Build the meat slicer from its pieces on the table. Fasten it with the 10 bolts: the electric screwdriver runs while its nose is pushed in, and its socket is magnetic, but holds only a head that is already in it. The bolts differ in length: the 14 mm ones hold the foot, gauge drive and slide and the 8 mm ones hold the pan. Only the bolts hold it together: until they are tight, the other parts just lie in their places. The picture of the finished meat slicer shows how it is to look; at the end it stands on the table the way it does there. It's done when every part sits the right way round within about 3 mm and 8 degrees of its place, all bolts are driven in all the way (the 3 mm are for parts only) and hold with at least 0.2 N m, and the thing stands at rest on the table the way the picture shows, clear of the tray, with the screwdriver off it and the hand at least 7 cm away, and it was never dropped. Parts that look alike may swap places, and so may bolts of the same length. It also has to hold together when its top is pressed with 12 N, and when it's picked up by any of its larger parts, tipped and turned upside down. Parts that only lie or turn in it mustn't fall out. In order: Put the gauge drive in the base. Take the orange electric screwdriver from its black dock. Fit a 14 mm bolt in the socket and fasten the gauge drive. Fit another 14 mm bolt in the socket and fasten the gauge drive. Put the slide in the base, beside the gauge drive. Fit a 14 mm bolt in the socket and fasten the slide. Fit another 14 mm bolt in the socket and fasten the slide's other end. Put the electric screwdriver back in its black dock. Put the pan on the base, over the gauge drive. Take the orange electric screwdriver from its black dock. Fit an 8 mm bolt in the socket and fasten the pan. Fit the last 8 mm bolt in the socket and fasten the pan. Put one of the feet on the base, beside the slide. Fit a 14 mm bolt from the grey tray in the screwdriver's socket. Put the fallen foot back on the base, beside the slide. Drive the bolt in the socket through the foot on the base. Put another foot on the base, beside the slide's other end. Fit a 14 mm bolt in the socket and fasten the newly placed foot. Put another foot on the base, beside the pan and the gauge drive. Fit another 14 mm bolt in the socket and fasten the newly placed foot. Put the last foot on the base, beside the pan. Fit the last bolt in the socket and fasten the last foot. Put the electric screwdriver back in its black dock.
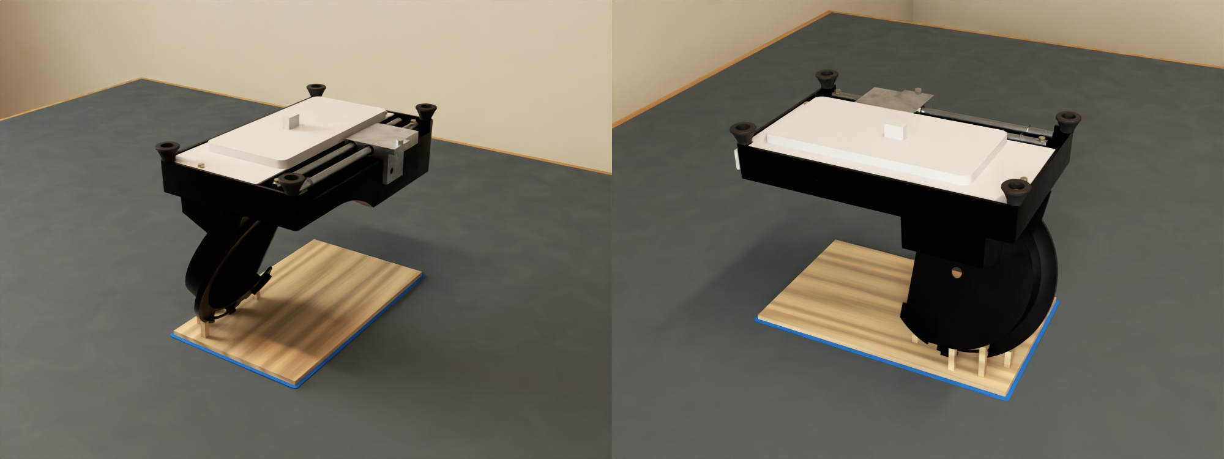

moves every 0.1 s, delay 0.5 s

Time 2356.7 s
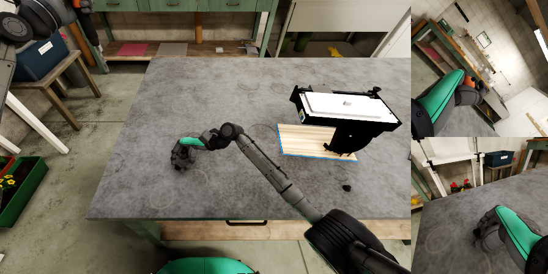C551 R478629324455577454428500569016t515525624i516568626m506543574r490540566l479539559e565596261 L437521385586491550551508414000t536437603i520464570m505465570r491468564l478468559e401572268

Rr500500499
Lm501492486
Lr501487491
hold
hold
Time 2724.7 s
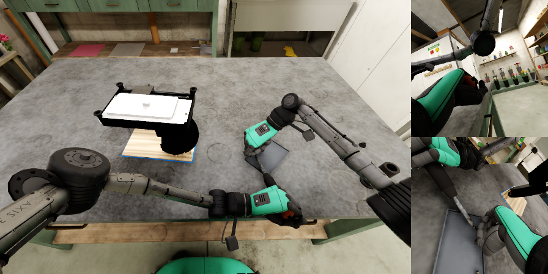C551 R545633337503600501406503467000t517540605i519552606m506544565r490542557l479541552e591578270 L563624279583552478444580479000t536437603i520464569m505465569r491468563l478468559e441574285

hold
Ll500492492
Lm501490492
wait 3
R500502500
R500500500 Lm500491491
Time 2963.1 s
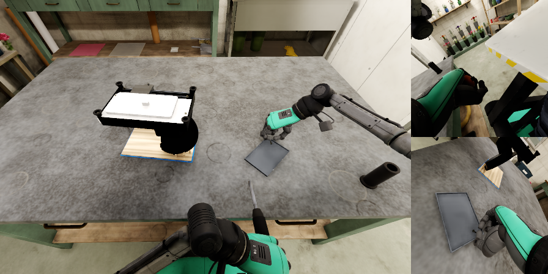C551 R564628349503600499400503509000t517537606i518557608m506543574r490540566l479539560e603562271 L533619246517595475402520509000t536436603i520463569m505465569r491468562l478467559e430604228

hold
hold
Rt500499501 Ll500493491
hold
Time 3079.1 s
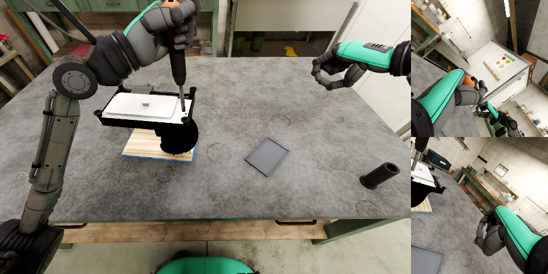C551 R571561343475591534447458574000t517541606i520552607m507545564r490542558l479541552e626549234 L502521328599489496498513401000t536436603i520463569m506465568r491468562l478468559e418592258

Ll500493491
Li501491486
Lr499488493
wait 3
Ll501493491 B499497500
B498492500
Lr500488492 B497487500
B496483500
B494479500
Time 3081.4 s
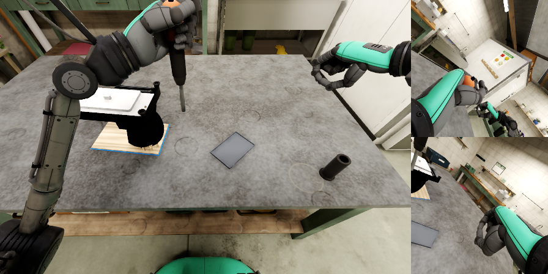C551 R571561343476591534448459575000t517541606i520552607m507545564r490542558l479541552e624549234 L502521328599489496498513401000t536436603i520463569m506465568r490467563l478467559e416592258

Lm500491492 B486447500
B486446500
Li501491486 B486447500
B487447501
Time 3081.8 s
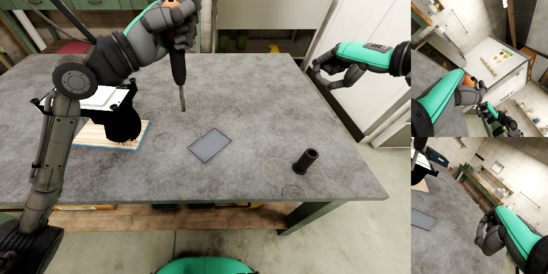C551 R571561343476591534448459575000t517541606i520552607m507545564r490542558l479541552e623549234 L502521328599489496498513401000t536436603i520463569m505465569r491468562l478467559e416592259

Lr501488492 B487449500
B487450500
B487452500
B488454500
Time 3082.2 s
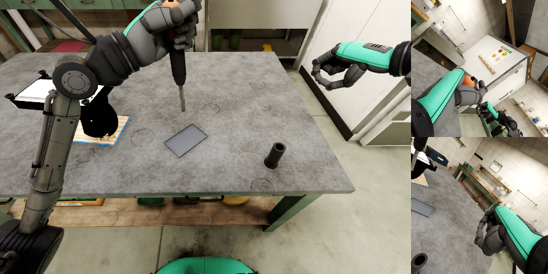C551 R571561343476591534448459575000t517541606i520552607m507545564r490542558l479541552e623549235 L502521328599489496498513401000t536436603i520463569m505465569r491468562l478467559e415592259

B489457500
Lr500488493l499493491 B490459501
B490462501
B491466500
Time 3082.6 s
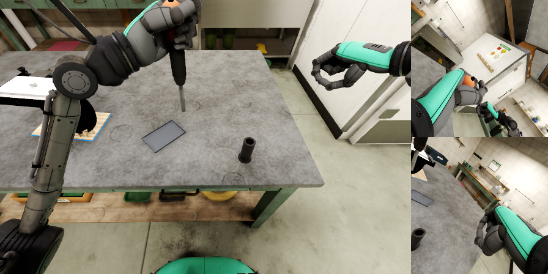C551 R571561343476591534448458575000t517541606i520552607m507545564r490542558l479541552e623549234 L502521328599489496498513401000t536436603i520463569m505465569r491468562l478467559e416592259

B492470500
Ll500493491 B493473500
Lm500491491 B494477500
B495482500
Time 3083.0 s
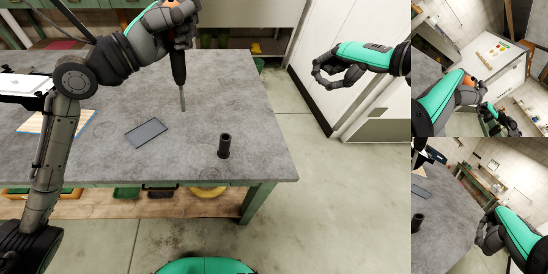C551 R571561343476591534448458575000t517541606i520552607m507545564r490542558l479541552e624549234 L502521328599489496498513401000t536436603i520463569m505465569r491468562l478468559e416592258

B496486500
Lr499488493 B497490500
Ll501493491 B499495500
hold
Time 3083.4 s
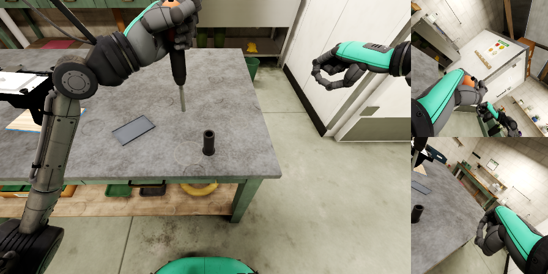C551 R571561343476591534448458575000t517541606i520552607m507545564r490542558l479541552e625549234 L502521328599489496498513401000t536436603i520463569m505465569r491468563l478468559e417592258

hold
hold
hold
Lm500491492r500488492
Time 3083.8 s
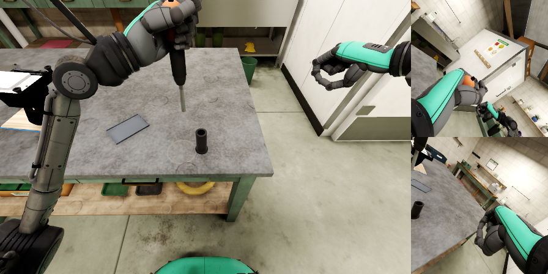C551 R571561343476591534448458575000t517541606i520552607m507545564r490542558l479541552e626549234 L502521328599489496498513401000t536436603i520463569m505465568r491468563l478468559e418592258

Ll500493492
hold
hold
hold
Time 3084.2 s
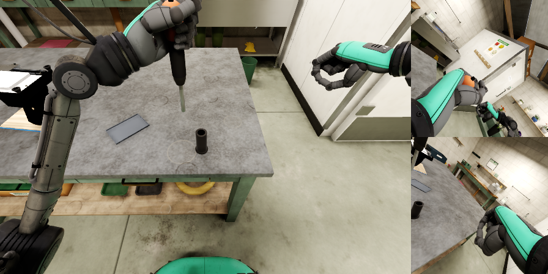C551 R571561343476591534448459575000t517541606i520552607m507545564r490542558l479541552e626549234 L502521328599489496498513401000t536436603i520463569m505465568r490467563l478468559e418592258

hold
hold
hold
hold
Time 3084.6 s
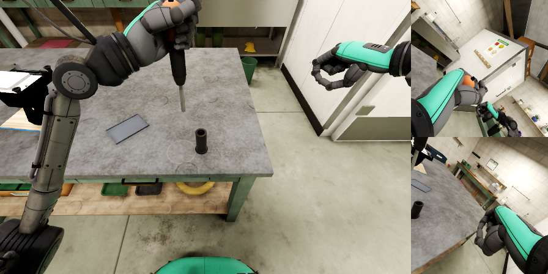C551 R571561343476591534448458575000t517541606i520552607m507545564r490542558l479541552e626549234 L502521328599489496498513401000t536436603i520463569m506465568r491467563l478468559e418592258

hold
hold
Lr501488491
hold
hold
hold
Lr500488492
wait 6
Lr499488493
hold
hold
hold
hold
L501501500
L502506503
L504514506
L508524510500499500500
L511533514500498500500
L512538516500498501500m499491492
L512539516500498501500r500488493
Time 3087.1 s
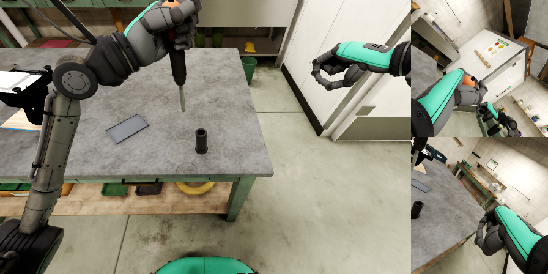C551 R571561343476591534448458575000t517541606i520552607m507545564r490542558l479541552e626549234 L503522328599489496498513401000t536436603i520463569m506465568r491468563l478467559e418592258

L511537514
L510532512500498500500
L508524510m500491492l499493492
L505515506i501492485
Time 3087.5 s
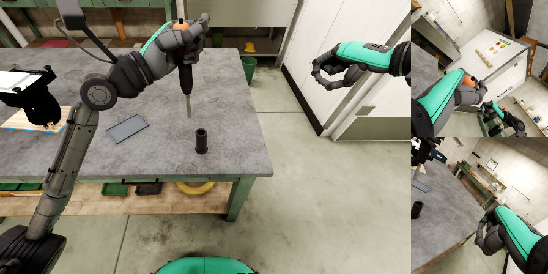C551 R571561343476591534448458575000t517541606i520552607m507545564r490542558l479541552e626549234 L506532332599488497499513401000t536436603i520463569m506465568r491468563l478467559e420594255

L502506503
L500502501
Ll500493491
L500499499
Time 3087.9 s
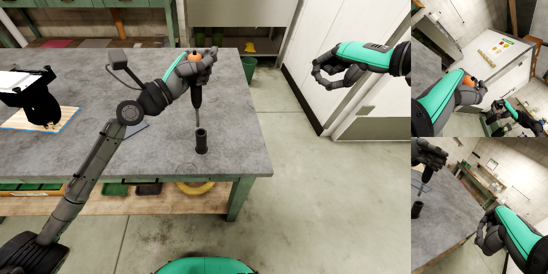C551 R571561343476591534448459575000t517541606i520552607m507545564r490542558l479541552e626549234 L511548339599488500501513401000t536436603i520463569m505465569r491468563l478467559e421596252

hold
L500499499500500501500l501493491
hold
hold
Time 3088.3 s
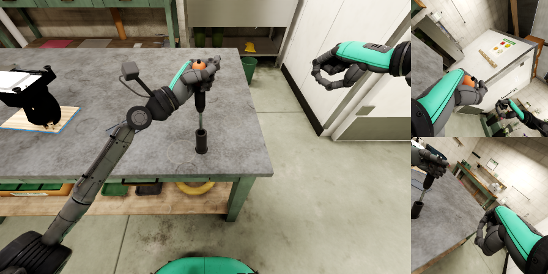C551 R571561343476591534448459575000t517541606i520552607m507545564r490542558l479541552e626549234 L512552341599488500502513401000t536436603i520463569m505465569r491468563l478467559e422596252

hold
hold
hold
hold
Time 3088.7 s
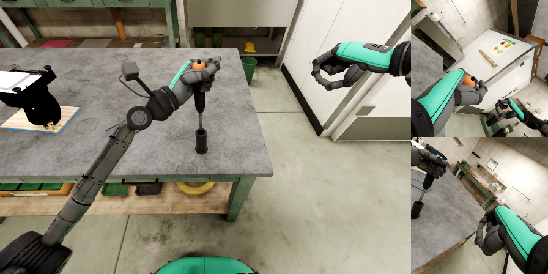C551 R571561343476591534448458575000t517541606i520552607m507545564r490542558l479541552e626549234 L512552341599488500502513401000t536436603i520463569m505465569r491468563l478467559e422596252

Lr501488492
Li501491486m500491492
Ll500493492
hold
hold
hold
hold
hold
hold
Lr500488491
hold
hold
hold
Li502491486
hold
hold
hold
Li501491486
Lr499488493
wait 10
Lr500488493
hold
hold
hold
hold
hold
Li501491487
hold
hold
hold
hold
hold
hold
hold
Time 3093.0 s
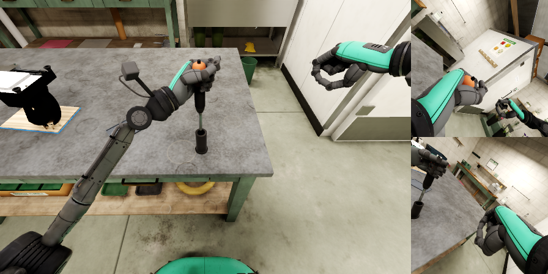C551 R571561343476591534448458575000t517541606i520552607m507545564r490542558l479541552e626549234 L512552341599488500502513401000t536436603i520463569m506465568r491468563l478467559e422596252

Lm500491491
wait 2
L500500500
L500502501
L500506502
L500513502
L500520501i501491486
L500525500
L500527500r501488493
L500529500
L500529499
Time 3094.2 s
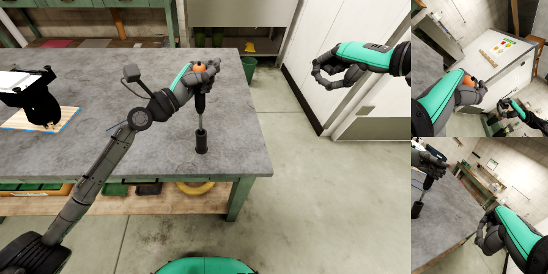C551 R571561343476591534448458575000t517541606i520552607m507545564r490542558l479541552e626549234 L512554341599488500502513401000t536436603i520463569m506465568r491468563l478467559e422596252

L500525499l499493491
L500520500
L500515500m500491492
L500510500r500488493l500493491
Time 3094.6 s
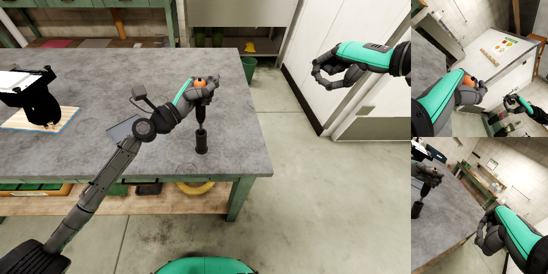C551 R571561343476591534448458575000t517541606i520552607m507545564r490542558l479541552e626549234 L512566342599488500502513401000t536436603i520463569m506465568r491468563l478467559e422598249

L500505500
L500502500
L499501500
Ll500493491
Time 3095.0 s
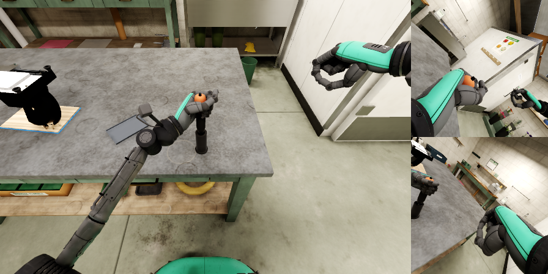C551 R571561343476591534448458575000t517541606i520552607m507545564r490542558l479541552e626549234 L512576341599488500502513401000t535436603i520463569m506465568r491468563l478468559e428601243

hold
Lr499488493
L500499500500500501500
hold
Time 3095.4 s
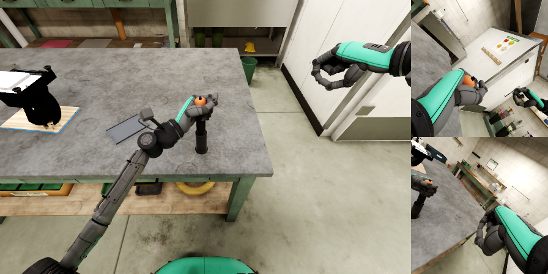C551 R571561343476591534448458575000t517541606i520552607m507545564r490542558l479541552e626549234 L512578342599488500502512401000t535436603i520463569m506465569r491468563l478468559e430602242

Ll501493491
hold
hold
Li502491486l500493491
L499500500500500500500i500498498m500498497r500499499l500497498
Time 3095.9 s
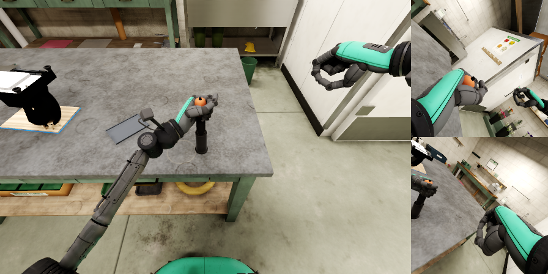C551 R571561343476591534448458575000t517541606i520552607m507545564r490542558l479541552e626549234 L512578342599488501502512401000t535436603i520463569m506465568r491468563l478467559e430602242

Lt499504505i500502508m500497500r500499499
Lt496523518i501495535m500495519r500499510l500498501
Lt487552523i503465554m499469547r498484541l500497521
Lt484558515i502436545m498438551r497448556l497475544
Lt487548503i499442520m499443533r497434542l492440541
Lt490528496i500465499m500460508r499448515l494436519
Li499487497m500482500r501476500l497455496
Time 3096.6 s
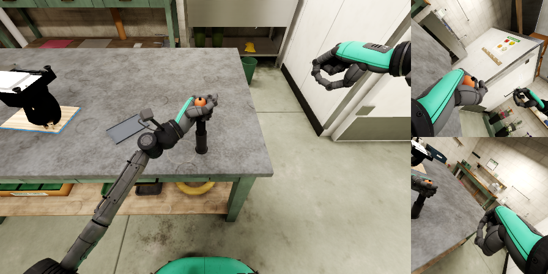C551 R571561343476591534448458575000t517541606i520552607m507545564r490542558l479541552e626549234 L512578342599487501502512401000t536438604i520464572m506465570r490468565l478468561e430602242

Lt496506498r500488498l502485495
Lr500492499l501493496
hold
hold
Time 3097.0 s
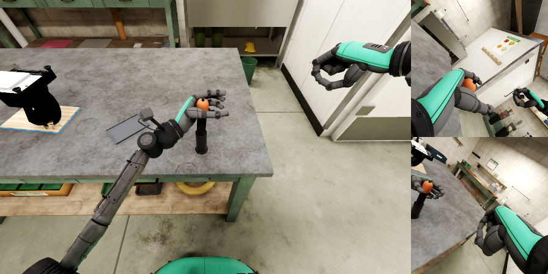C551 R571561343476591534448458575000t517541606i520552607m507545564r490542558l479541552e626549234 L512578342599488501502512401073t522498626i522407627m504412625r487423623l474442607e430602242

hold
hold
hold
Lt500496502i500501501m500501500r500501500l500501500
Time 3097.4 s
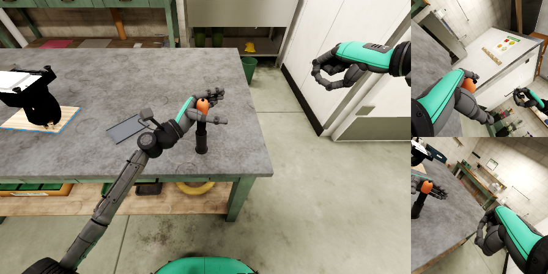C551 R571561343476591534448458575000t517541606i520552607m507545564r490542558l479541552e626549234 L512578342599488501502512401096t515511623i521395624m504394625r488395622l472399604e430602242

L498500500t500495502i500501500m500501500r500505500
L495500500t500491502i500503501m500502500
L488501500t500489502i500504501m500502500
L481502500t500502500i500501501m500503500l499496498
L472503499i500501500m500503500l499496498
L465504500
L462505500
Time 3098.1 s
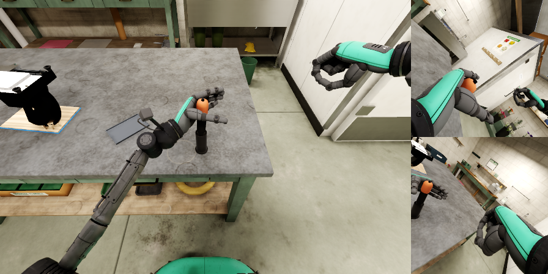C551 R571561343476591534448458575000t517541606i520552607m507545564r490542558l479541552e626549234 L511578342599488501502512401096t515506625i521396625m504395625r488398622l473402606e430602242

L463504501
L470503501
L479501500
L489501499
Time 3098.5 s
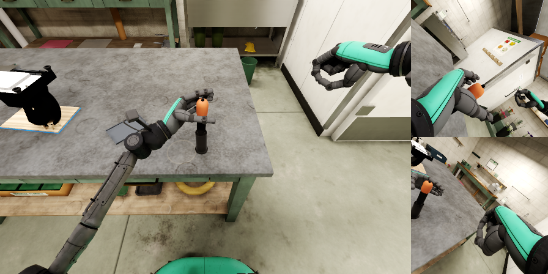C551 R571561343476591534448458575000t517541606i520552607m507545564r490542558l479541552e626549234 L502580342599488501502512401093t515507624i521399625m504398625r488398622l473401605e427602240

hold
L500500500
hold
hold
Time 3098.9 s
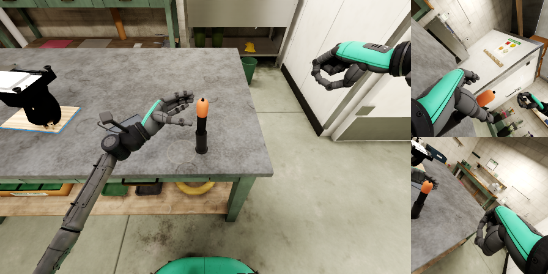C551 R571561343476591534448458575000t517541606i520552607m507545564r490542558l479541552e626549234 L488581342599488501502512401094t515508624i521399625m504398625r488398622l473401605e423601237

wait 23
Rt500502499i500498499m500499501l500500501 L498497498
Ri500499500m500499505r500499504l500500503 L494492494
Rt500495500i499507500m500498506l500499503 L487484489
Rt500491501i498510501m500500507r500498504l500498506 L481475484e476492487
Rt500494501i499506501m500500505r500498504 L476469481
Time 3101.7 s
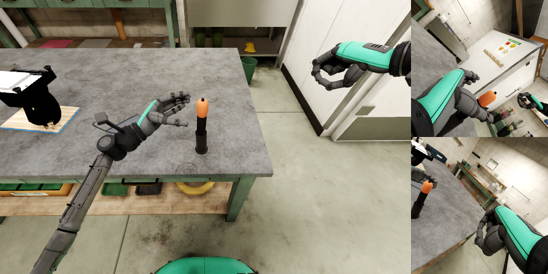C551 R571561343476591534448458575000t517541606i520552607m507545564r490542558l479541552e626549234 L486582342599488501502512401094t515508624i521399625m504398625r488398622l473401605e422601236

Rt500492501i499507500m500500502r500499503l501499503 L474467479
Rt500490500i499510499m500500502 L473466479
Rt499487499i498514499r500501501 L472466479
Rt499492499i499510500r500501501 L472466478
